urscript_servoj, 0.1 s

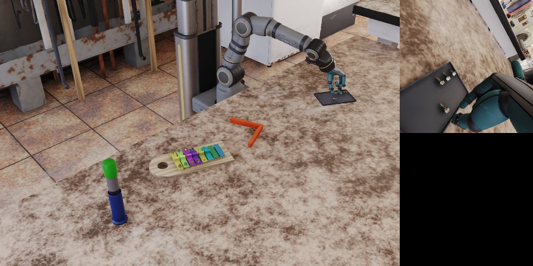R joints -9 10 3 92 27 50 -69, 509 164 51, 17 -11 -98, 43 90 -3, 5, tips 13 26 105, 13 52 106, 5 37 62. Torso joints 260. Base. Camera 1354 -1260 967, -63 52 -58, 65 76 -3
servoj([-0.1626, 0.1824, 0.0582, 1.5996, 0.4736, 0.8729, -1.2043])
rq_move(239)
set_thumb([0.013, 0.026, 0.105])
set_index([0.013, 0.052, 0.106])
set_middle([0.005, 0.037, 0.062])
set_torso([0.260])
set_base([0.000, 0.000, 0.0000])

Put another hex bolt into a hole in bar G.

servoj([-0.1880, 0.2435, 0.0567, 1.5834, 0.4130, 0.8489, -1.1698])
rq_move(238)
set_thumb([0.013, 0.027, 0.105])
set_middle([0.005, 0.036, 0.061])
